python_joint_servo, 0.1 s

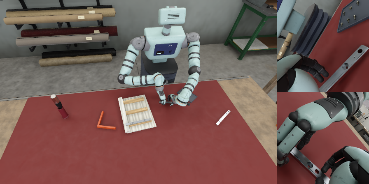R joints 51 39 -48 120 56 -108 97, 497 -92 34, 3 0 -100, 99 11 3, 5, tips 15 27 90, 15 52 92, 5 38 53. L joints 83 7 -51 37 150 -142 -82, 496 -23 26, -8 -21 -97, 100 0 -9, 33, tips 13 -16 105, 20 -62 105, 5 -62 105. Torso joints 173. Base. Camera 1189 -391 981, -66 10 -75, 14 99 1
right.servo_j([0.885, 0.684, -0.838, 2.087, 0.974, -1.888, 1.694])
right.gripper.move(0.005)
right.move_thumb(0.015, 0.027, 0.090)
right.move_index(0.015, 0.052, 0.092)
right.move_middle(0.005, 0.038, 0.053)
left.servo_j([1.440, 0.130, -0.894, 0.653, 2.614, -2.476, -1.423])
left.gripper.move(0.033)
left.move_thumb(0.013, -0.016, 0.105)
left.move_index(0.020, -0.062, 0.105)
left.move_middle(0.005, -0.062, 0.105)
torso.move(0.173)
base.move(0.000, 0.000, 0.000)

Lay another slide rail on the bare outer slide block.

right.servo_j([0.885, 0.684, -0.838, 2.087, 0.975, -1.889, 1.694])
right.gripper.move(0.000)
right.move_thumb(0.015, 0.035, 0.087)
right.move_index(0.016, 0.044, 0.088)
right.move_middle(0.005, 0.037, 0.053)
left.servo_j([1.440, 0.131, -0.894, 0.654, 2.614, -2.475, -1.422])
left.gripper.move(0.027)
left.move_thumb(0.013, -0.021, 0.105)
left.move_index(0.020, -0.058, 0.105)
left.move_middle(0.005, -0.058, 0.105)
